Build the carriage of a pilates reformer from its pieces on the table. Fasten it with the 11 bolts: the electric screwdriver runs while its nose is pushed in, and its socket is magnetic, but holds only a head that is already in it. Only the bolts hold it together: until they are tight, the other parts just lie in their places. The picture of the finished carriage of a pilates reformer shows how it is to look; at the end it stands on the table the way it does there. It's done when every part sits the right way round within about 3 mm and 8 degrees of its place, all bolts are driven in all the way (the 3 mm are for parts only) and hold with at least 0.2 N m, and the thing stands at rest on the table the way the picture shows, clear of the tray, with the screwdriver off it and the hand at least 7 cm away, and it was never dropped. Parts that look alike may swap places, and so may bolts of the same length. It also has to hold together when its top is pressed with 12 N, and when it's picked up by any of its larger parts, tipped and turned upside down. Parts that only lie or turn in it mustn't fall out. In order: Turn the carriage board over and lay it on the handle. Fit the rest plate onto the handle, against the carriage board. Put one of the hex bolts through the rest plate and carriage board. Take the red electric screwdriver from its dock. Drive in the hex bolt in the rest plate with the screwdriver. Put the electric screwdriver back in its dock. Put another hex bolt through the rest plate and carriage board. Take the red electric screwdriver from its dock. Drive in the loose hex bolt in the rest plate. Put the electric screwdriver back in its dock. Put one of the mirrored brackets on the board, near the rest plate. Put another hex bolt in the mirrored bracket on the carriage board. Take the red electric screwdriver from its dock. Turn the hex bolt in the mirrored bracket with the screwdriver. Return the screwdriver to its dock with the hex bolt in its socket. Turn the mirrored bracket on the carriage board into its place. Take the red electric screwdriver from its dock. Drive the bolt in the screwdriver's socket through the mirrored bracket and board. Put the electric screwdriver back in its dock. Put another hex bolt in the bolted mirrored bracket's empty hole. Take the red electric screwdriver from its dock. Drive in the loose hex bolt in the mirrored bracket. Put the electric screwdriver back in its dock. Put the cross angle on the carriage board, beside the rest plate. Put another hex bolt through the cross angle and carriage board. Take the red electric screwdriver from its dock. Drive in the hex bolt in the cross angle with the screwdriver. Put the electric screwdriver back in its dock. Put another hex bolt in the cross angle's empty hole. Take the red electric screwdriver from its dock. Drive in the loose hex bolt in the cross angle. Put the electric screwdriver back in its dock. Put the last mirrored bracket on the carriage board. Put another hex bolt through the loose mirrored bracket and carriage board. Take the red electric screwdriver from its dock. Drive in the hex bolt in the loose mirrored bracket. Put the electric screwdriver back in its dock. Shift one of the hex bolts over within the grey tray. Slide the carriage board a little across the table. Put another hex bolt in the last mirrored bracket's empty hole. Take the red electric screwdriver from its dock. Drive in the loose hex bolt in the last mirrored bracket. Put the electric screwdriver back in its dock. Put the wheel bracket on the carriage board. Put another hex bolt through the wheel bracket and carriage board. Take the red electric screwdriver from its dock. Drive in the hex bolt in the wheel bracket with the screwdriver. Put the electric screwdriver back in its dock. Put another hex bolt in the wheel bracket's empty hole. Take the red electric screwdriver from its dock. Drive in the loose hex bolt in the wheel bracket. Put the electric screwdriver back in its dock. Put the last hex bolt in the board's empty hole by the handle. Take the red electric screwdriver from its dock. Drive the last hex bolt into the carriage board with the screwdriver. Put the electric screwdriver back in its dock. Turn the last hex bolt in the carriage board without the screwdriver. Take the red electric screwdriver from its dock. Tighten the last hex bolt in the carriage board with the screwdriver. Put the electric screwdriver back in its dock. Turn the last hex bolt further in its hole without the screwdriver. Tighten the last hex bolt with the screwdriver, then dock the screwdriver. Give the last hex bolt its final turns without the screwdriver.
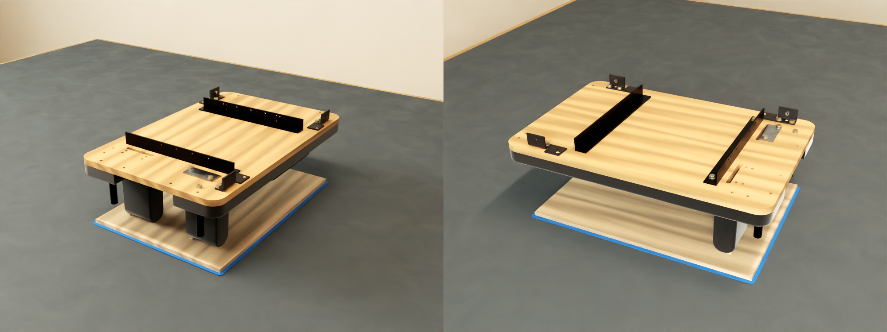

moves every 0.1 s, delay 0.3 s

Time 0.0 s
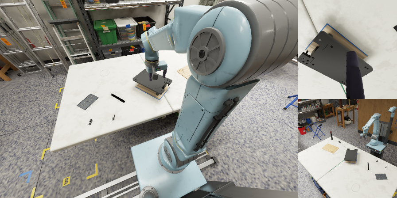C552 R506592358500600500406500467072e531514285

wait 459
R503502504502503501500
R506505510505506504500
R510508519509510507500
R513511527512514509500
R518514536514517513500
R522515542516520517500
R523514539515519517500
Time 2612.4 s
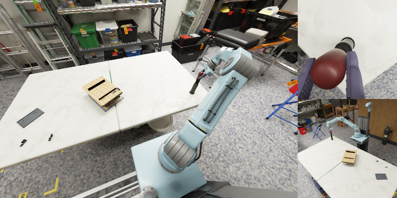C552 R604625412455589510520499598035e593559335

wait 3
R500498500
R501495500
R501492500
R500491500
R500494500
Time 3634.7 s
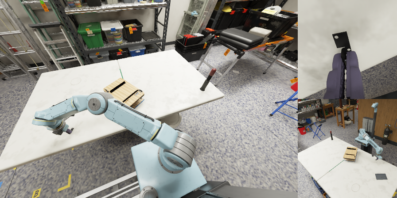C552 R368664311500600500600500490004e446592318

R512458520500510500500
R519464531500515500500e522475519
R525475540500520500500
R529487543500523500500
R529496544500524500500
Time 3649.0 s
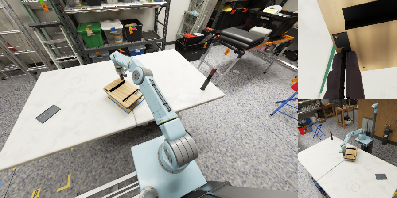C552 R442647427498600502436500423004e493589363

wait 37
R500501500
R500503500
R500503500
R499503500
hold
hold
R500503500
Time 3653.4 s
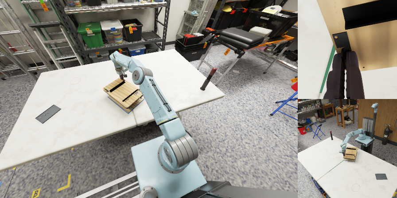C552 R442648427498600502436500423004e493590363

hold
R499502499
R498502500
hold
hold
R499502500
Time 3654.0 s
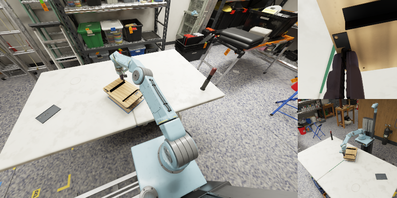C552 R442648427498600502436500423004e493590363

hold
R499502501
R498502501
R499502501
R500502501
R501502501
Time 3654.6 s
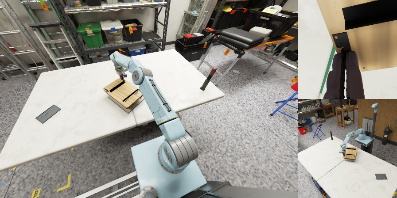C552 R441648427498600502436500423004e493590363

R501502500
hold
R501502499
R501502498
hold
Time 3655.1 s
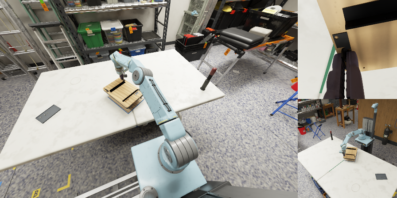C552 R442648427498600502436500423004e493590363

R500502500
R499502501
hold
hold
R500502500
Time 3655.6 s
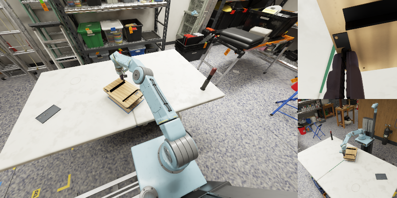C552 R442648427497600502436500423004e493589363

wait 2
R499502499
hold
R498503499
hold
R497502499
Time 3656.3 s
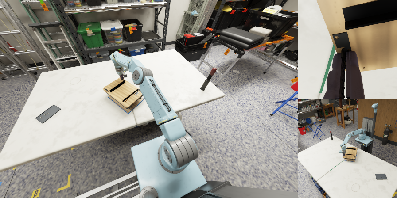C552 R441648427498600503436500423004e493590363

R497502500
hold
R497502502
R498502502
R499502501
R500502500501499500500
R501502499
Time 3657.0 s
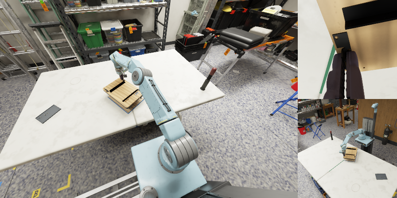C552 R441648428498600502436500423004e492591363

hold
R501502499
hold
hold
R500502501499501500500
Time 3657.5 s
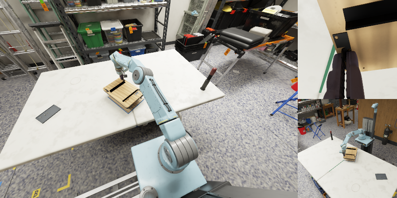C552 R442648427498600503436501423004e493589363

hold
R500502501500500500500
hold
hold
R501502500
R501502501
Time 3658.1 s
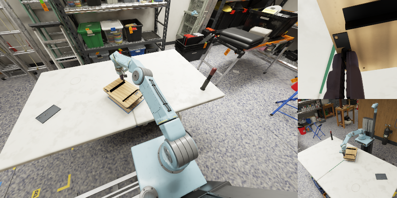C552 R441648428498600502436500423004e493590363

hold
R502502502
R503502501
R504502501
hold
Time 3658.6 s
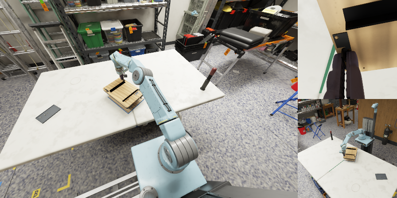C552 R442648427497600502436500423004e493590363

R503502501
R501502501
hold
R501502501500501500500
hold
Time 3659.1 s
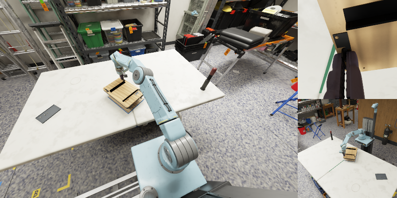C552 R442648427497600502436500423004e494589363

hold
R502502500
hold
R501502500
R500502500500500499500
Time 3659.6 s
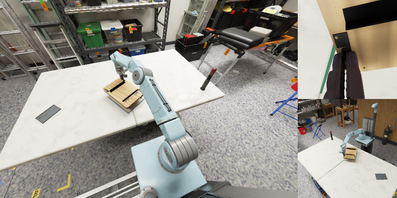C552 R442648427497600502436500424004e493590363

hold
R501502500
R502502499
R503502498
R504502497
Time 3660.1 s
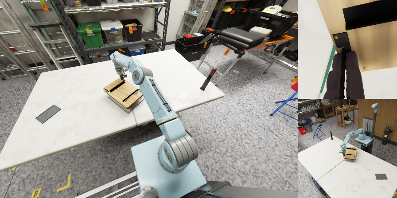C552 R442648427498600502436500423004e493589363

R500500500500500500500
hold
R500500500
hold
hold
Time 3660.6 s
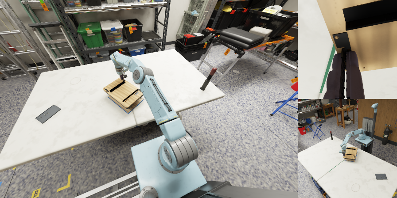C552 R442648427497600503436500423004e494589363

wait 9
R500500500500500500514
R500500500500500500505
hold
hold
R500500500
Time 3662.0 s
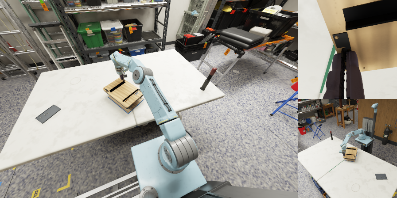C552 R442648427497600503436500423011e494589363

hold
hold
R499499499
R499497499
R499492499
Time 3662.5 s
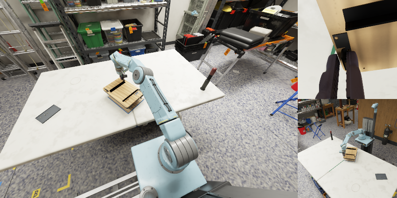C552 R442648427497600503436500423011e494589363

R500489499
R499487500
R499489500
R499494500
hold
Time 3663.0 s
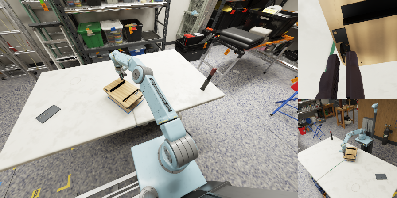C552 R441644427497600503436500423011e493587362

hold
hold
hold
hold
hold
hold
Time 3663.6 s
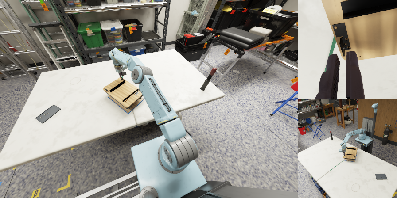C552 R441642427497600503436500423011e493587362

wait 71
R500498500
R499493499500501500500
R497490497499504502500
R490492491496510504500
R483496485494516507500
R476499479491521509500
R475499476489525509500
R474501474487527509500
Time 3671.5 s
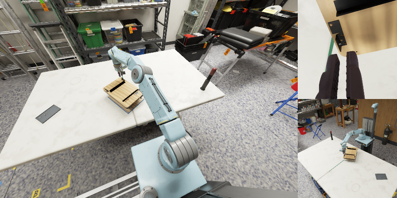C552 R439639425494600501430497429011e492585361

R473501473486527509500
R473500474485527508500
R472499474483526507500
R472498473482526507500e504501502
R472498473481526506500
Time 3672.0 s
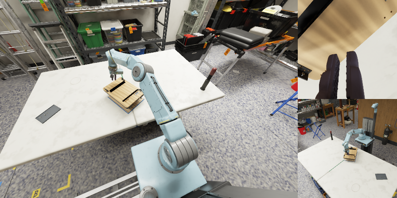C552 R425639412475596487409472471011e494582361

R473498473480524505500
R473498475479523504500
R472499475478523504500
R471498475477522503500
R472497475476521502500
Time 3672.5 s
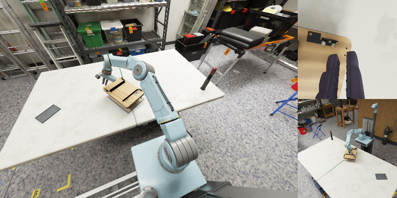C552 R410637397454585473412461528011e495581361

R473497476475519502500
R476498479477516501500e496511503
R479502483481513501500
R485506487486509501500
R492509492491505500500
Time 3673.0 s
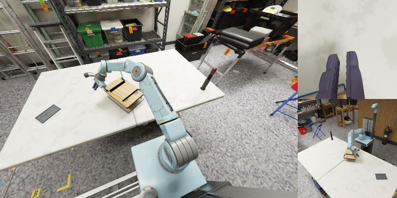C552 R394636384437567461435481574011e493583361

R497505496496503500500
R499502499499501500500
hold
hold
hold
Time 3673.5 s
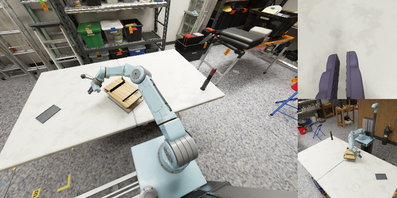C552 R387639378430557457448500585011e491588362

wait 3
B500502500
B500508500
B500518500
B500527500
B500535500
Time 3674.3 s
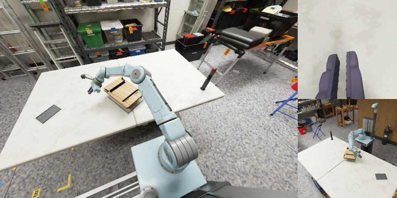C552 R387639378430557457448500585011e491589362

B499543500
B499550500
B501555500
B501560500
B499564500
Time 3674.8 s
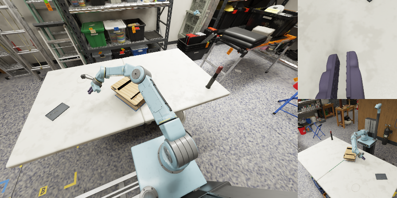C552 R387639378430557457448500585011e494589363

B499566500
B500566499
B500565499
B500563500
B500561500
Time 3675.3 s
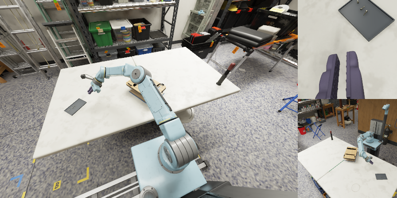C552 R387639378430557457448500585011e495588363

B500556500
B500550500
B500545500
B500537500
B500528500
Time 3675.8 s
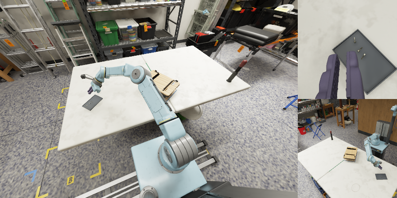C552 R387639378430557457448500585011e494589362

B500520500
B500511500
hold
hold
hold
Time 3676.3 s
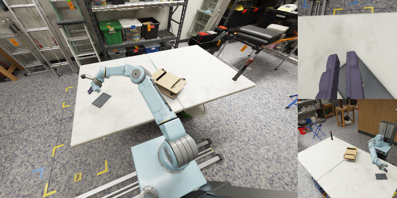C552 R387639378430557457448500585011e492589362

hold
hold
hold
hold
hold
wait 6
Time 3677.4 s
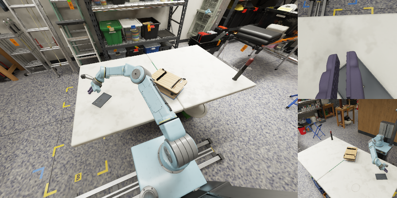C552 R387639378430557457448500585011e491589362

R501506500
R502514500
R501524500
R500531500
R500537500
R501538500
R501534500
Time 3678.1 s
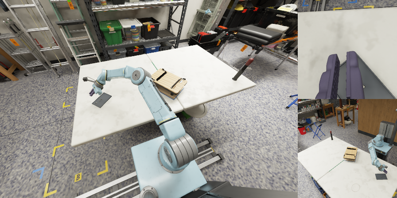C552 R387647378430557457448500585011e491592363

R501525501
R501517501
R500510500
R500506500
R499504500
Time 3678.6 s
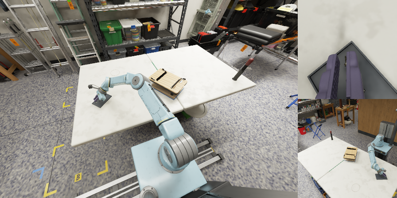C552 R388664378430557457448500585011e490603364

hold
hold
R500500500
hold
hold
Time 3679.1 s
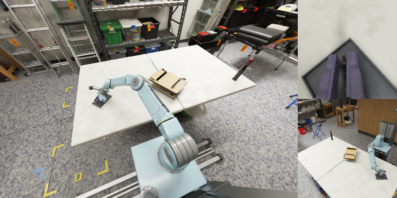C552 R388667378430557457448500585011e489606364

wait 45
R501501500
R501502499500501500500
R501502499
R502502499500501500500
R502503499
R501504499
R500504499
R500503500
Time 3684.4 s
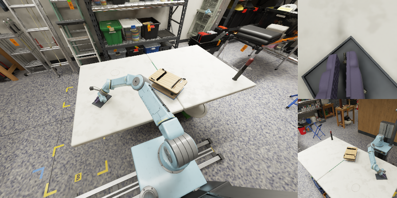C552 R388668378429557458449500586011e490606365

R500502501
R500502501
hold
R500501500
R500502500
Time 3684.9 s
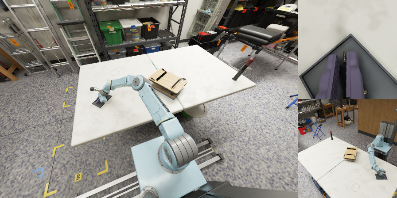C552 R388669378429557458449500586011e490607365

R500502500
hold
R500501500
R500502500
hold
R500500500
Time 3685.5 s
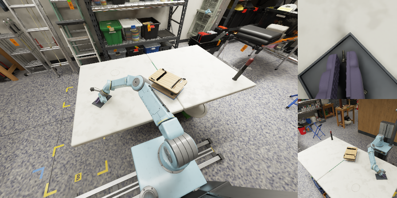C552 R388670378429557458449500586011e490607365

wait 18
R501500499
R501500498
hold
hold
R500500500500501500497
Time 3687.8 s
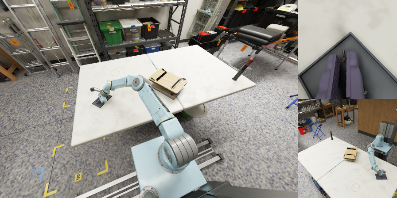C552 R389670378430557458449500586011e490607365

hold
hold
hold
hold
hold
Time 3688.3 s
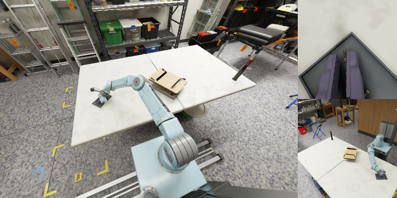C552 R389670377429557459450500586011e491607365

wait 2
R500499500
hold
R501498501
R501497501
R500496500
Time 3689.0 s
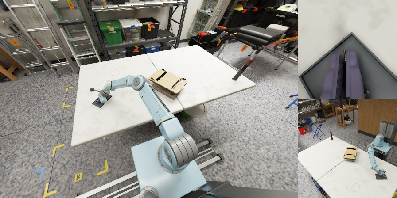C552 R389670377429557459450500586007e491607365

hold
hold
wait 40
R500497500
R500490500
R500481501
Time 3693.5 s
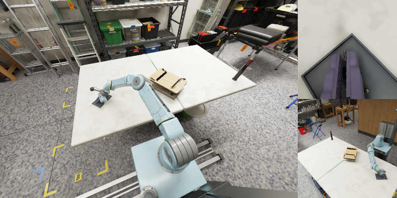C552 R389669377429557459450500586007e491606365

R501472502
R506466504502499499500
R516462508504499498500
R527465513507498496500
R538478519510498494500
